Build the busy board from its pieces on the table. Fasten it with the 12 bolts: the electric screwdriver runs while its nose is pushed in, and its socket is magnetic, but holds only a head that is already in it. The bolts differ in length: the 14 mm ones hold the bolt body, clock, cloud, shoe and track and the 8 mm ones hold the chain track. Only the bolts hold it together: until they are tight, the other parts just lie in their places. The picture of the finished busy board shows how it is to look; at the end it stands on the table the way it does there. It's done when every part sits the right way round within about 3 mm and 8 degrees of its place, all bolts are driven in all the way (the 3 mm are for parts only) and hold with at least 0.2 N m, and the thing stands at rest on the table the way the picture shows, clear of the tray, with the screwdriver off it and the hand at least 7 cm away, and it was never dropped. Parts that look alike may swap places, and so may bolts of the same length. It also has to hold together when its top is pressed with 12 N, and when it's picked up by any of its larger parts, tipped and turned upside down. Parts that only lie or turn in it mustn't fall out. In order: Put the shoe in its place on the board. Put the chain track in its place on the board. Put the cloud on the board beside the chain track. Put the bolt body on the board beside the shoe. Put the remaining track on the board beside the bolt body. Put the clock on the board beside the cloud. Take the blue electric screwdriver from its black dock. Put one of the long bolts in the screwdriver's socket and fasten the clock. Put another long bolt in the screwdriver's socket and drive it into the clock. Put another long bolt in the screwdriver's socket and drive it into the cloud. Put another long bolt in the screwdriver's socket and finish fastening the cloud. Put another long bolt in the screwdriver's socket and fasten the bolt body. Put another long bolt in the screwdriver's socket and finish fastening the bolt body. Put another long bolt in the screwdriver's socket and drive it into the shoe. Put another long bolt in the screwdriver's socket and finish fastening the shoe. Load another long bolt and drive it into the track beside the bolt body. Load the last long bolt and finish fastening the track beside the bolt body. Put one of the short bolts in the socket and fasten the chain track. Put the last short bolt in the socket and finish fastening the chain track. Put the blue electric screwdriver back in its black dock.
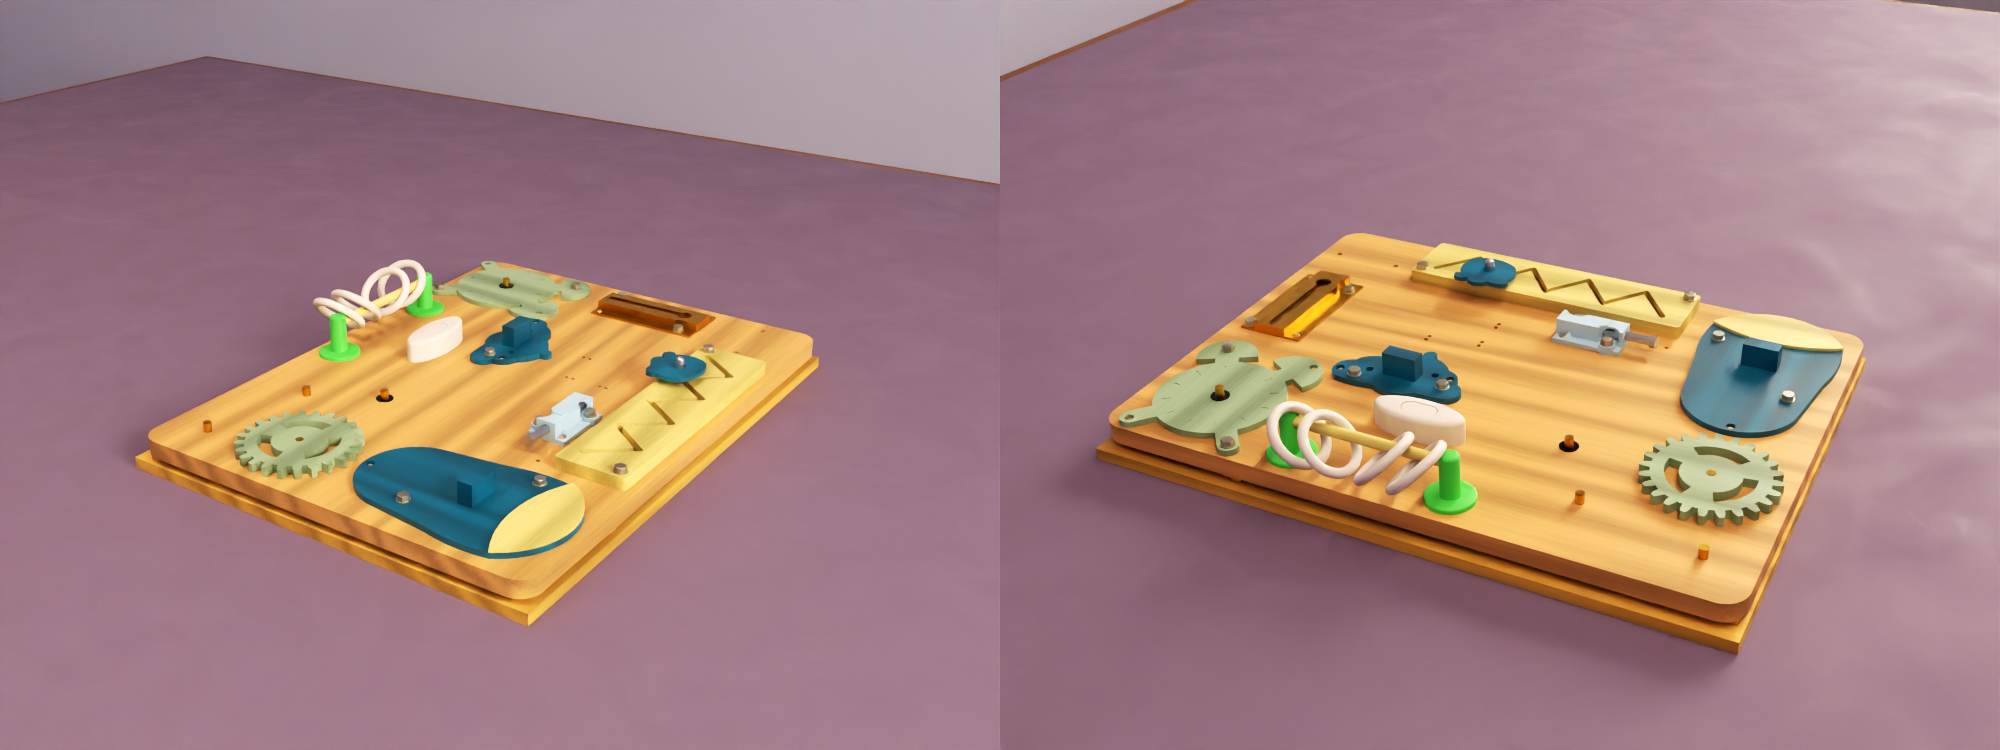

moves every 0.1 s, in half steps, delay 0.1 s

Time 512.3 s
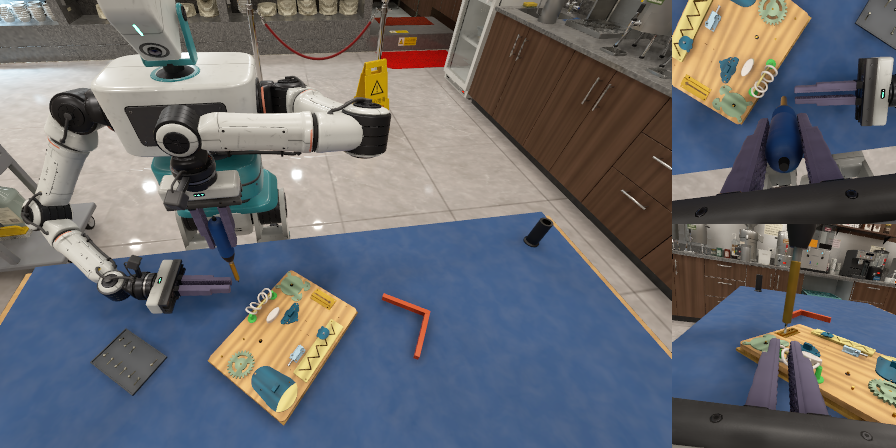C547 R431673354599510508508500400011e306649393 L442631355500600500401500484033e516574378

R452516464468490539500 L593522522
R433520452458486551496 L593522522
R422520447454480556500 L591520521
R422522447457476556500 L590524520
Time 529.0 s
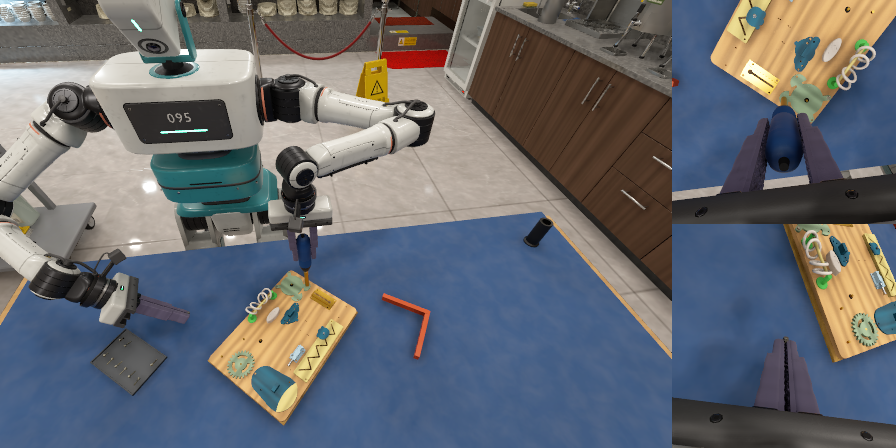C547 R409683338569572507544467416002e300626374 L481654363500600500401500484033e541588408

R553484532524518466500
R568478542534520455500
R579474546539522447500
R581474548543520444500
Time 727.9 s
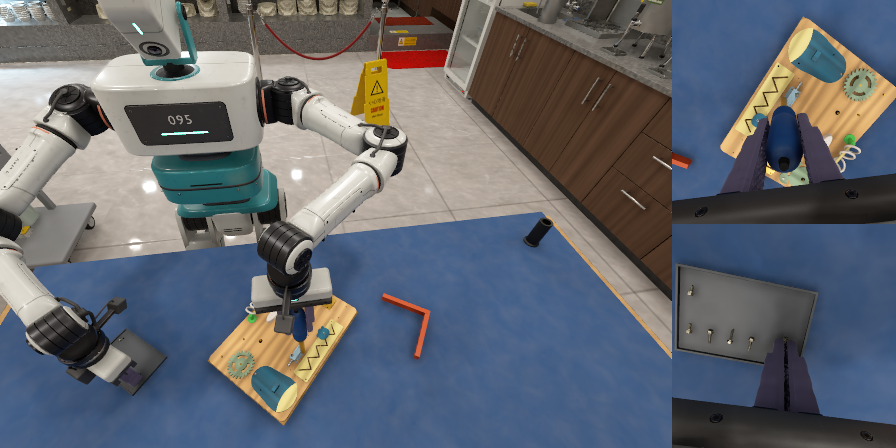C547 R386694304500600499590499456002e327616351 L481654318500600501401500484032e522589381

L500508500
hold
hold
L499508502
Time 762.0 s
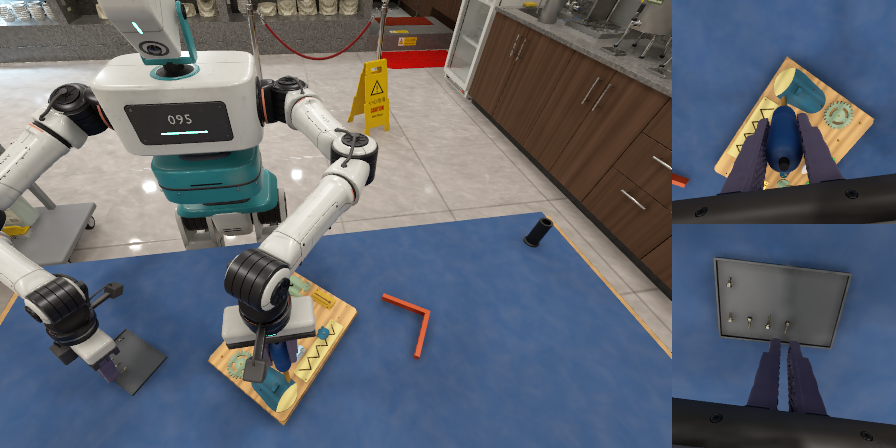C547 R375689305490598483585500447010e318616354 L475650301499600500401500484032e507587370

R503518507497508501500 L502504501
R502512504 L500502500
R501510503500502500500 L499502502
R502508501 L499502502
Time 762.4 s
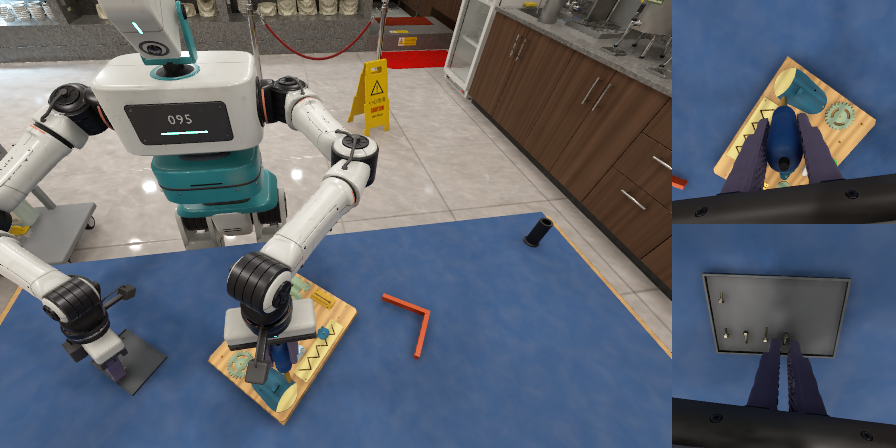C547 R376693306488598483582500442010e319618355 L475651301499600500401499484032e507587370

R500506500500500500503 L500502500
R500502500500500500503 L500502500
R499500502500500500503 L500502500
R500500500500500500503
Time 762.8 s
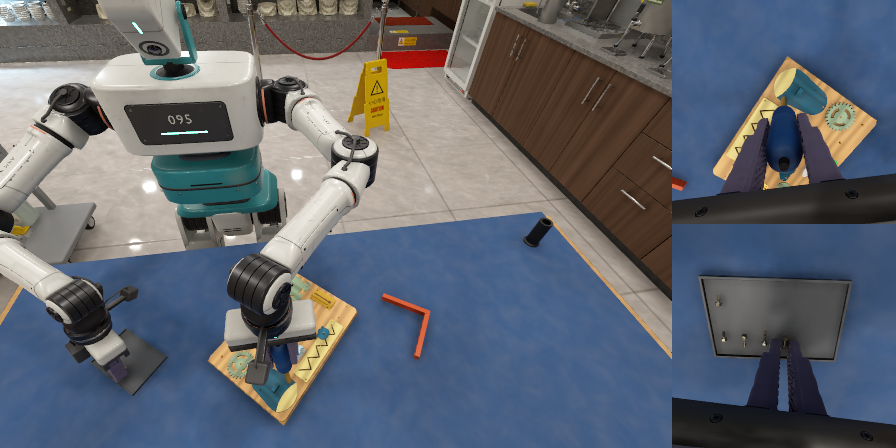C547 R376694307488598483581500442013e319618355 L475652301499600500401499484032e507588370

R500500500500500500495
R501500503
hold
R501500503502500497500 L499498502
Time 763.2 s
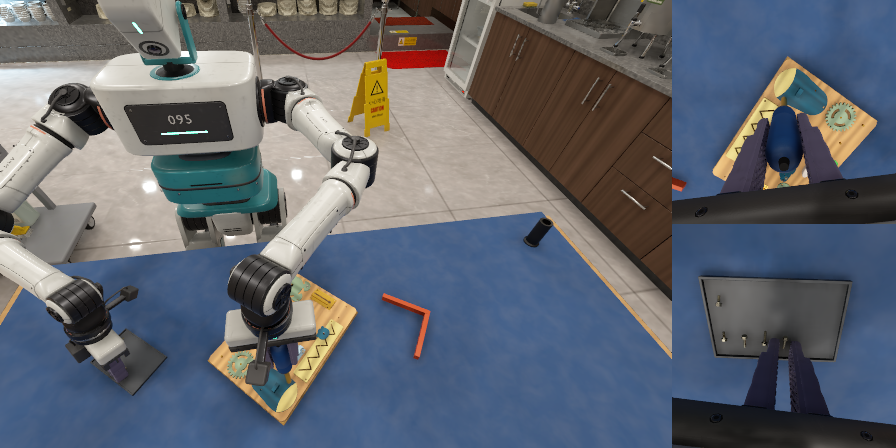C547 R376694307488598483581500442013e319618355 L475652301499600500401499484032e507588370

R502500504506500494500
R502500501513500491500
R500502500515500491500 L500498500
R501502498516500489500
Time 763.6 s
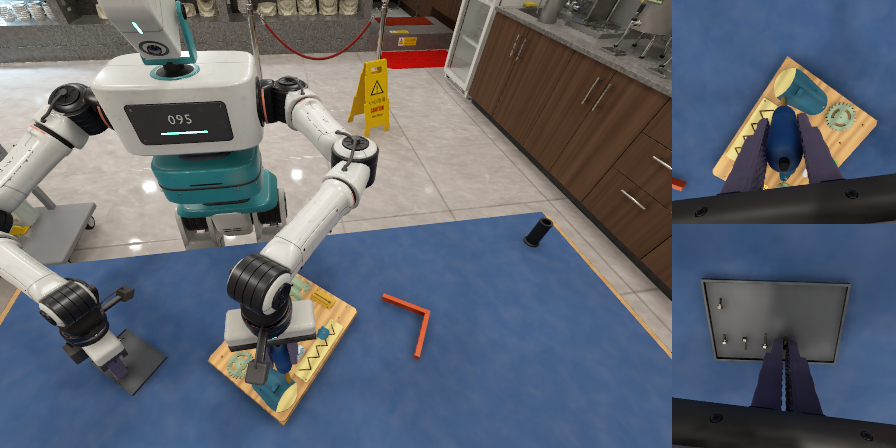C547 R376694307493599489581500442005e318618355 L475652301500600500401500484032e507588370

R502502501518500488500
R501502503511500490500
R502500504505500496500
hold
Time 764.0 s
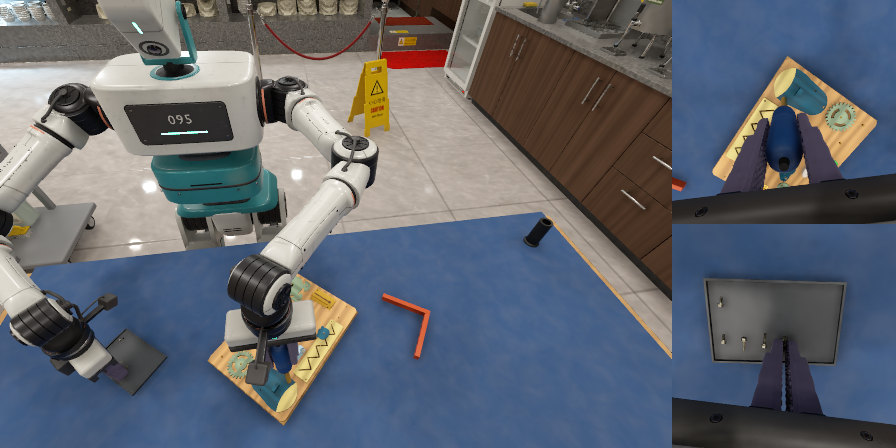C547 R376695307500600499581500442005e318618355 L475652301499600500401500484032e507588370

hold
R500500500499500502495
hold
hold
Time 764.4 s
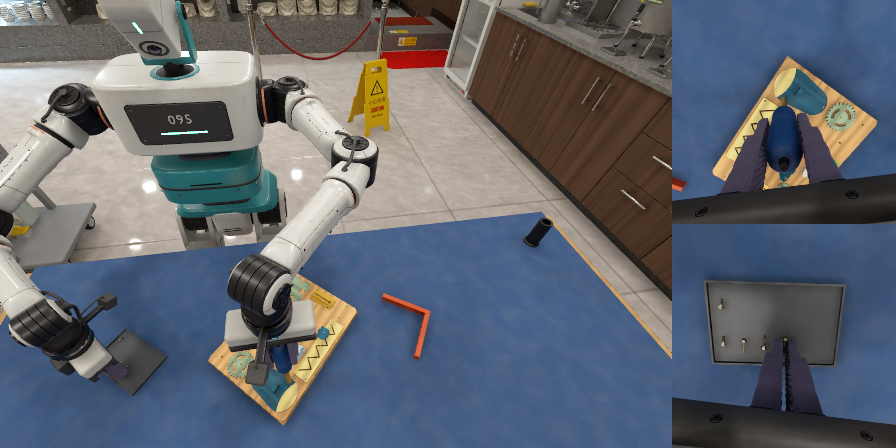C547 R377695308499600500581500442005e319618355 L475652301500600500401500484032e507588370

hold
hold
hold
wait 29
R500494500 L500500500
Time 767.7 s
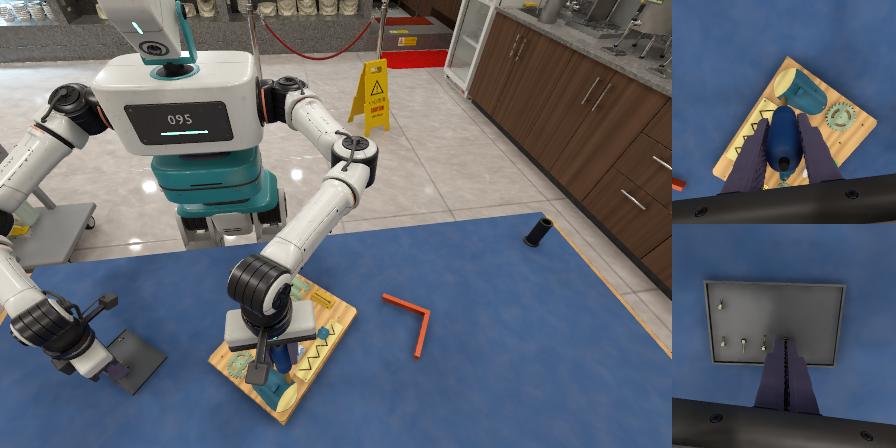C547 R377695308499600499581500442002e319618355 L475652301499600500401500484032e507588370

R500484500499500497500 L500504500
R510468507502506489500 L500508500
R525454516504512479500 L500508500
R544460531507520467500 L500508500
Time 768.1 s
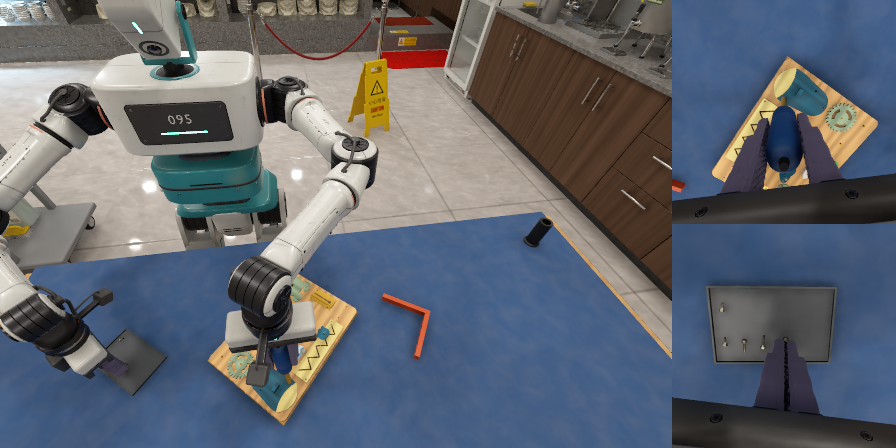C547 R379688309507600500579494438002e315616356 L475653301500600500401500484032e507588370

R562476547511526457500 L500510500
R554488542509522463500 L500510500
R536494526506514475500
R538496527509512475500 L500510500
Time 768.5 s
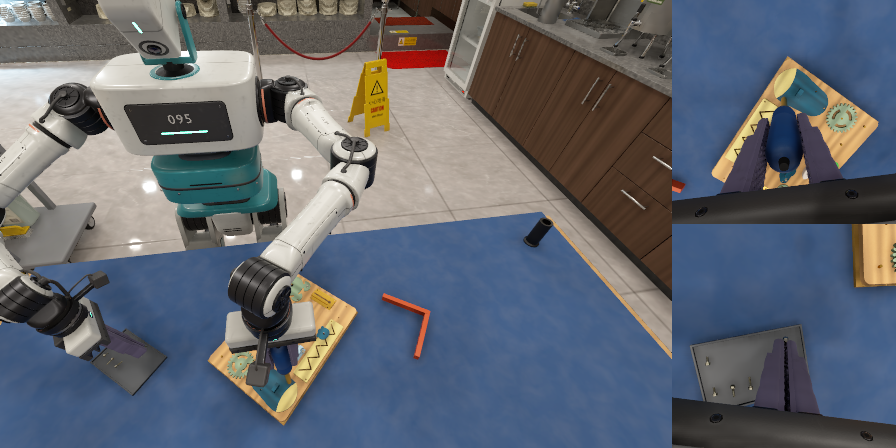C547 R390684317533594503565480426002e309620362 L475654301500600500401500484032e507589370

R552494538512516467500
R568490549517522456500
R579486558521526449500e472530544
R564488548518522457500
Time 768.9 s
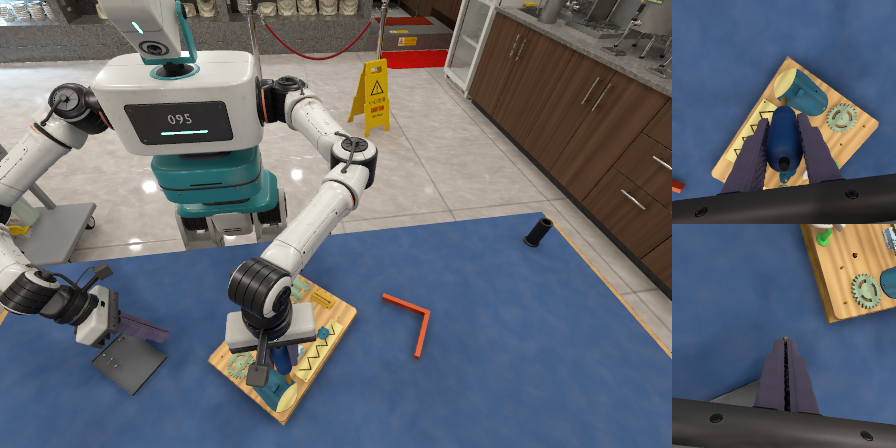C547 R404682328561579506544473415002e303625369 L475654301500600500401500484032e507589370

R543490533514514471500
R535492527513510475500
R538492529515510474500
R554490545521512464500 L500508500
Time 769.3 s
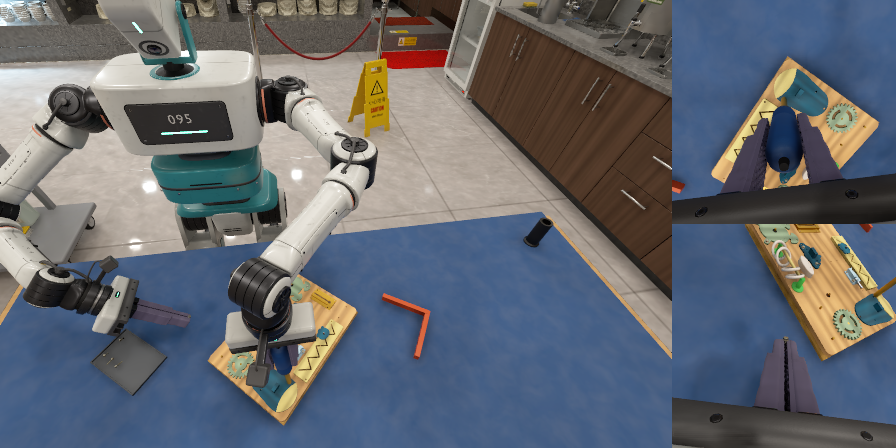C547 R413680335577564507530475408002e301630375 L475654301500600500401500484032e507589370

R575482560530516450500
R584478569535516442500 L500510500
R583476568538514441500
R566480552533512452500
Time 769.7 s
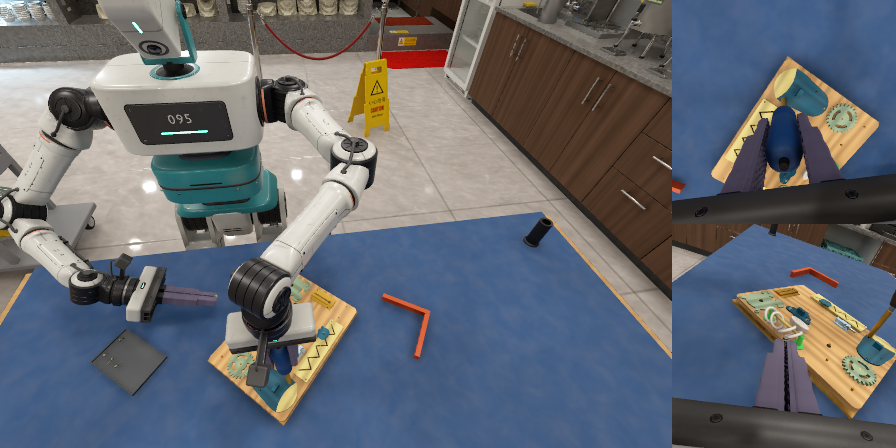C547 R430675349596526509512491401002e306646388 L475654301500600500401500484032e507589370

R547486538524508466500
R526492522513504480500
L500510500
hold
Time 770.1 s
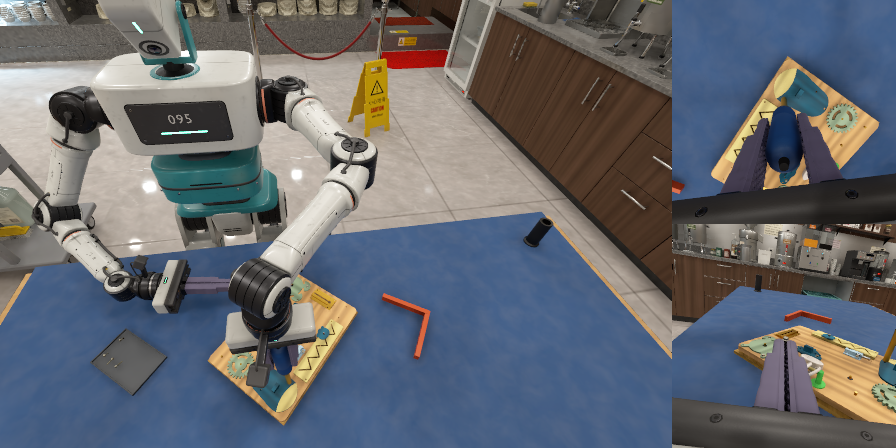C547 R437673354599508507507501400002e312653396 L475654301500600500401500484032e507589370

hold
hold
hold
hold
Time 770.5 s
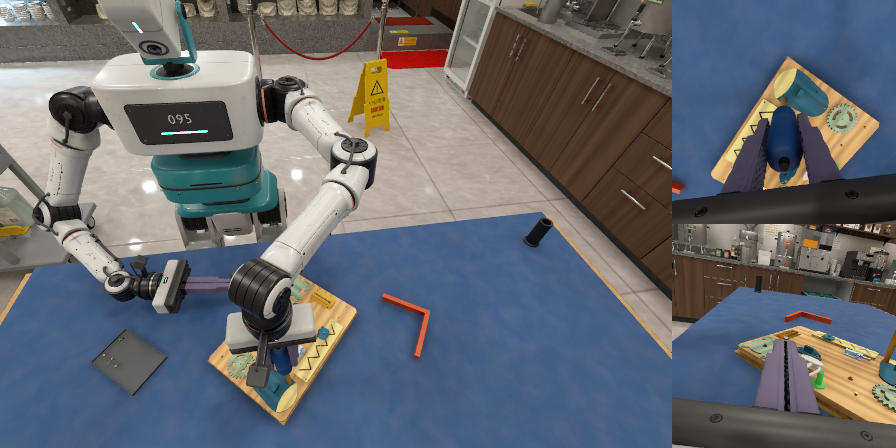C547 R437673354599508507507501400002e312653395 L475654301500600500401500484032e507589370

hold
hold
hold
L500508500
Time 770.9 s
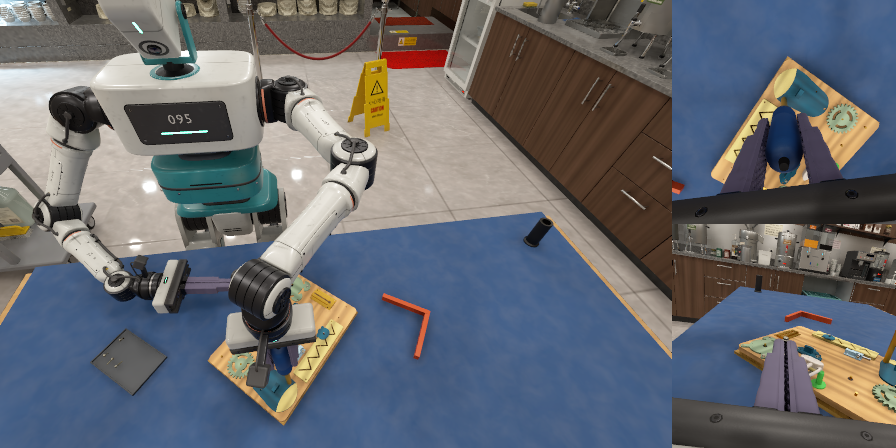C547 R437673354599508507507501400002e312653395 L475655301500600500401500484032e507589370

L500510500
hold
hold
hold
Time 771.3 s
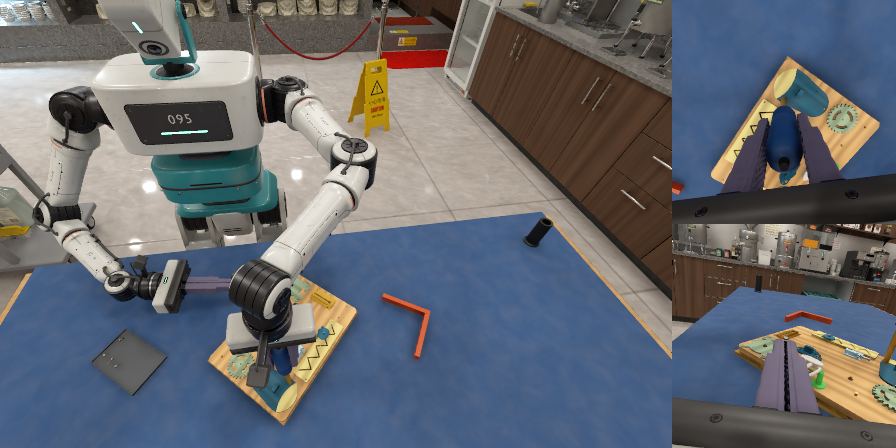C547 R437673354599508507507501400002e312653395 L475655301500600500401500484032e507589370

hold
hold
hold
L500508500
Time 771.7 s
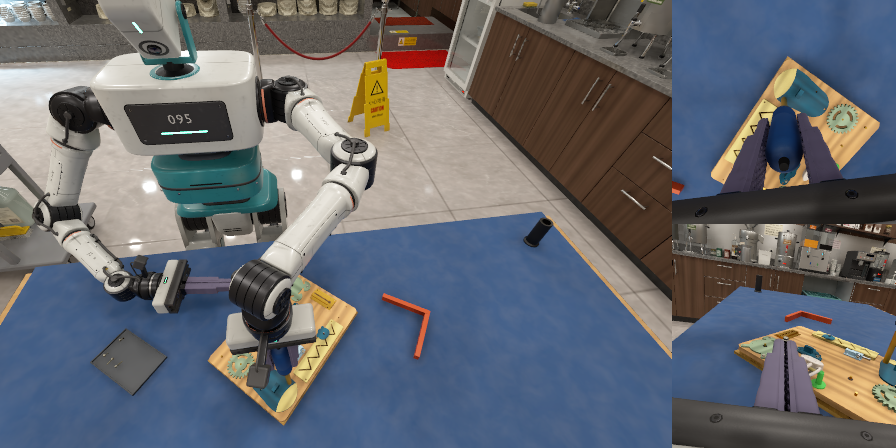C547 R437673354599508507507501400002e312653395 L475655301500600500401500484032e507589370

hold
hold
hold
hold
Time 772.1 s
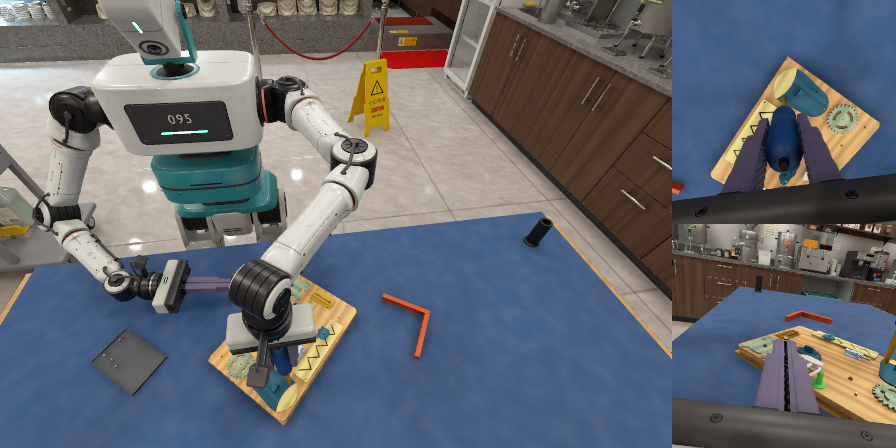C547 R437673354599508507507501400002e312653395 L475655301500600500401500484032e507589370

hold
hold
L500508500
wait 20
L500506500502498501500
L500500500502490501500
L499496502500488500500
L499492502500492500500
L502486501
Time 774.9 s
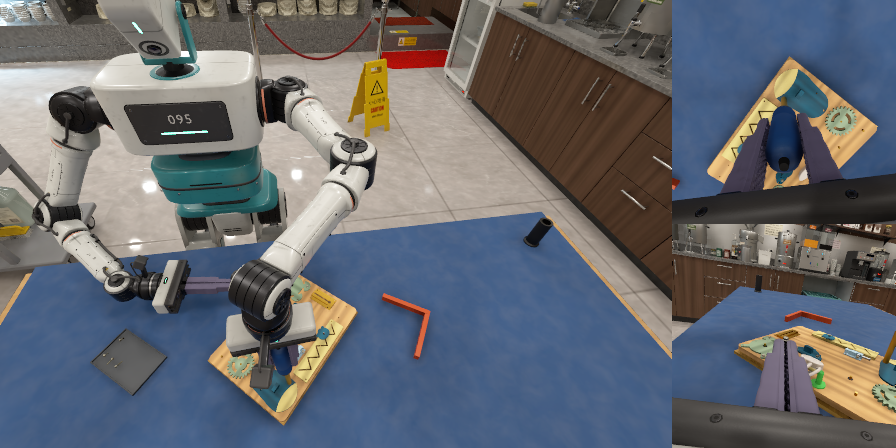C547 R437673354599508507507501400002e312653395 L475654301500600500402500478032e507589370

L500478500
L495472508
L483468522
L470464543500502500500
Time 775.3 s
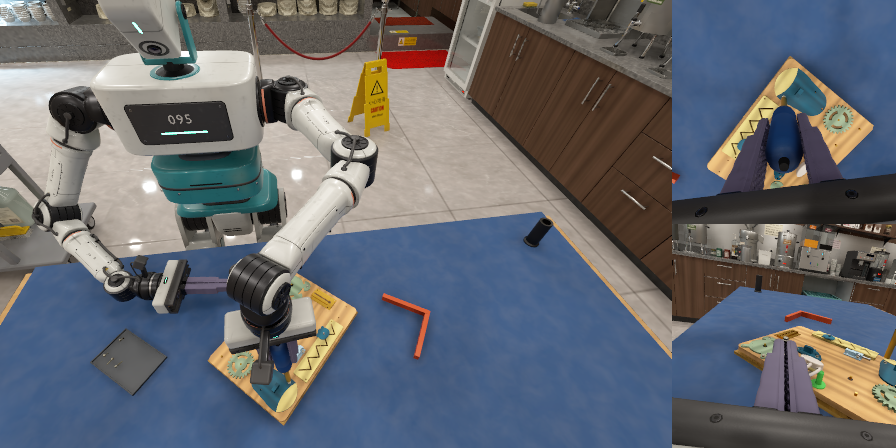C547 R437673354599508507507501400002e312653395 L474650302500600501403500477032e508586370

L453466565e527478517
L442470579502504501500
L440470585
L439468587502504501500
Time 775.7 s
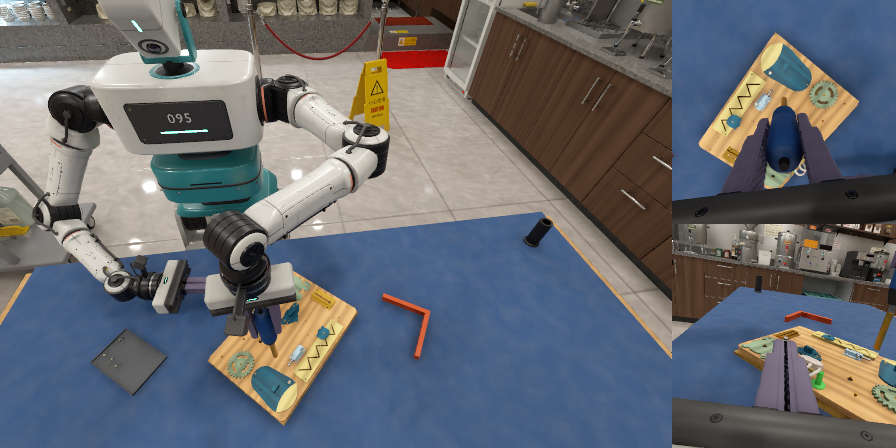C547 R437673354599508507507501400002e312653396 L464643317500600500402500480032e513582374

L439468587
L439468587503502499500
L438468589503504499500
L436470588502504501500
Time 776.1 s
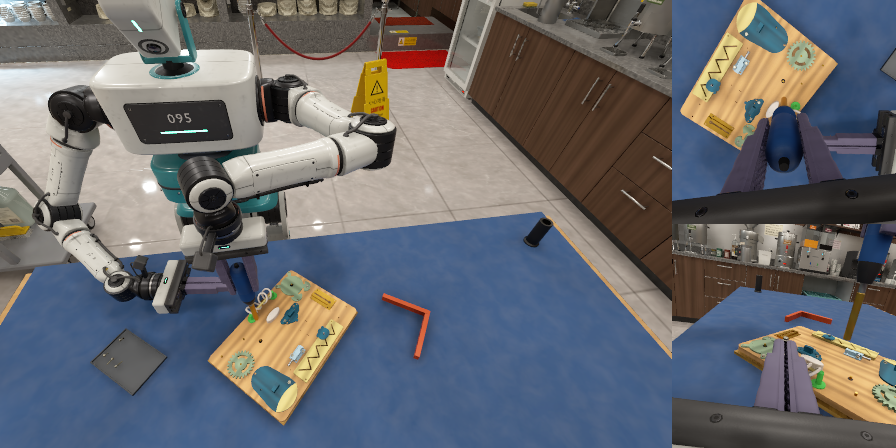C547 R437673354599508507507501400002e312653396 L451636336500600500402500482032e513579375

L438470586e480474494
L446478577502502501500
L460490555
L475500531502502501500
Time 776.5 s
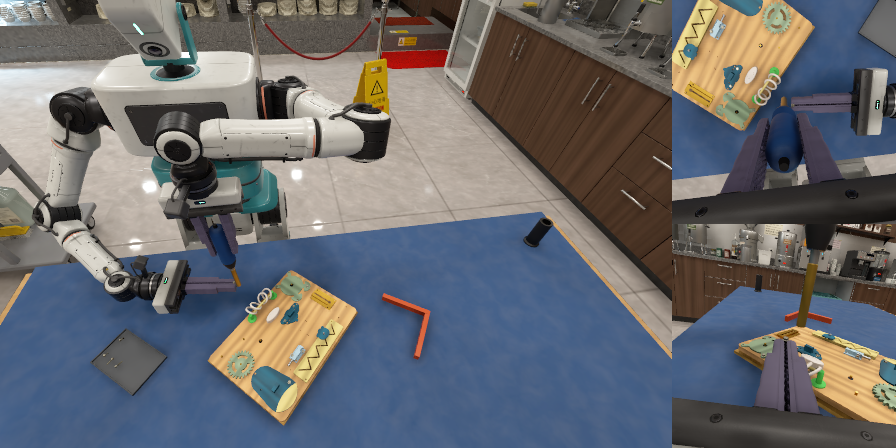C547 R437673354599508507507501400002e312654395 L439631353500600500401500484032e509574373

L489502514
hold
hold
hold
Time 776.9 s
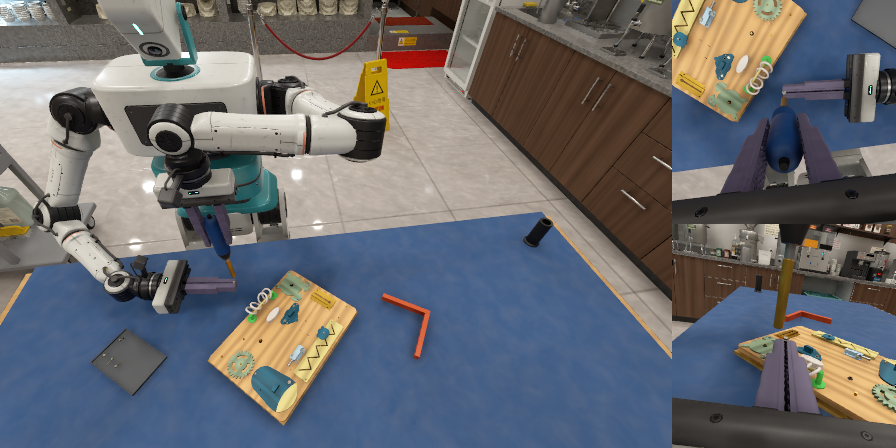C547 R437673354599508507507501400002e312654395 L436632356500600501401500485032e509574373

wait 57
L499500497
L501502491
L501504487
L500506488
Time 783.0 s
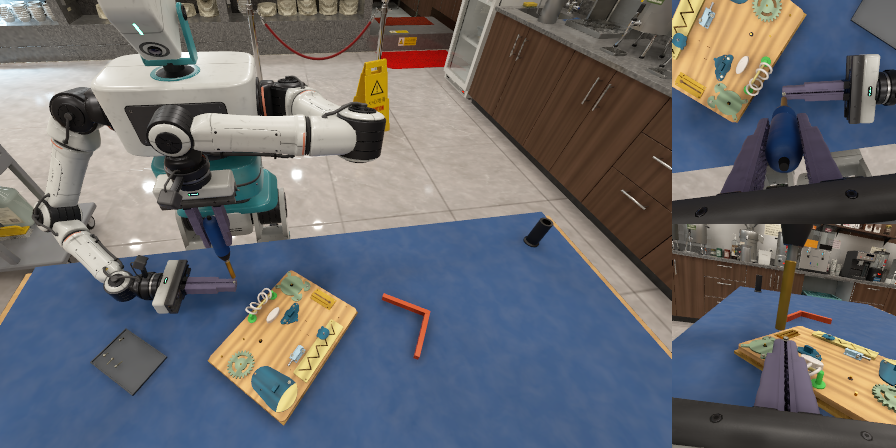C547 R437673354599508507507501400002e312654395 L436632355500600501401500485032e508575372

L499506494
L499504497
L500502500
L500502500
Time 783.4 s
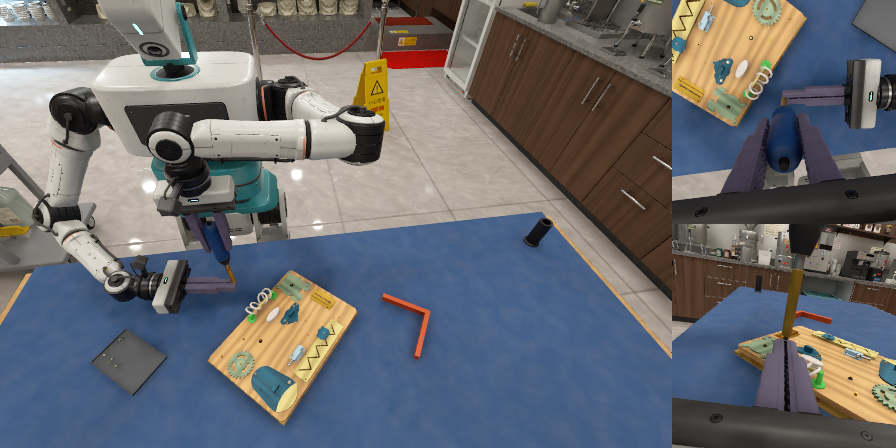C547 R437673354599508507507501400002e312654395 L436634353500600501401500485032e508576372

L500504500
L500506500
L500508500
L502510501
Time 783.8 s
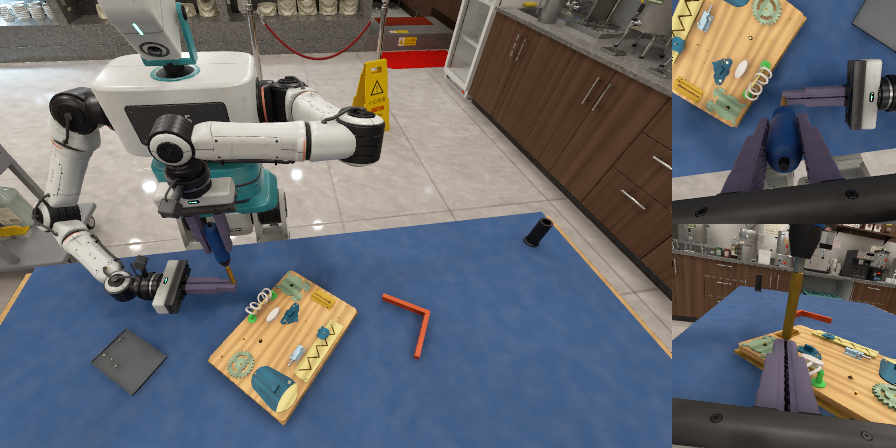C547 R437674354599509507507501400002e312654395 L436635353500600501401500485032e508576372

L502512501
hold
hold
hold
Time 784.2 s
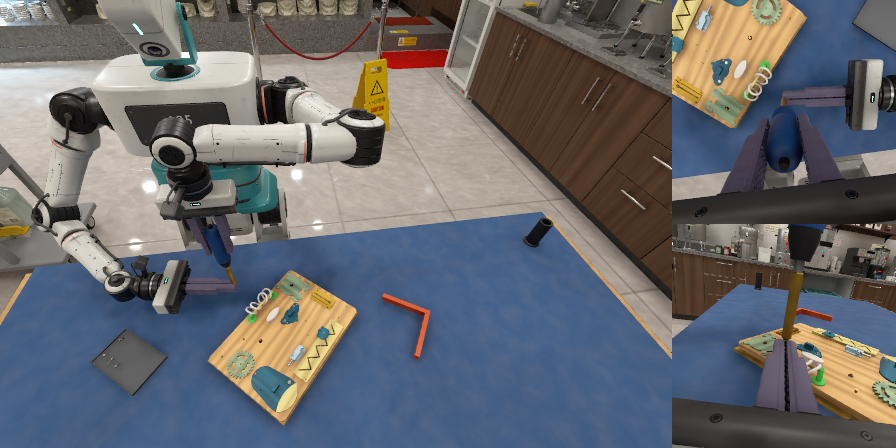C547 R437674354599510507507501400002e311653395 L437636353500600501401500484032e508577372

L499504502
L499498502
L499492502
hold
